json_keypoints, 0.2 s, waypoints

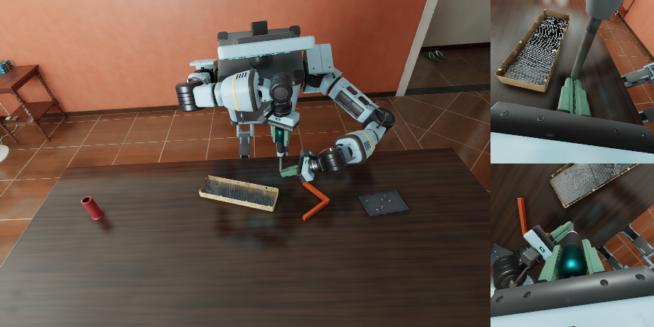R 463 55 240, 1 0 -100, -56 -83 0, 34. L 466 70 74, -23 -83 -50, -96 27 0, 2. Base. Camera 1240 -22 887, -72 -5 -69, 0 100 -8
{"right": {"points": [462.1, 55.2, 360.3, 477.9, 77.7, 240.4, 447.7, 32.6, 240.2]}, "left": {"points": [493.3, 170.1, 134.4, 455.1, 73.2, 73.8, 476.0, 67.3, 73.9]}, "base": [0.0, 0.0, 0.000]}

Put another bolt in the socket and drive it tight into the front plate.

{"right": {"points": [461.9, 57.3, 372.3, 469.9, 75.7, 252.3, 455.7, 38.6, 252.3]}, "left": {"points": [492.9, 170.7, 134.3, 455.1, 73.8, 73.6, 474.7, 68.3, 73.5]}, "base": [0.0, 0.1, 0.001]}
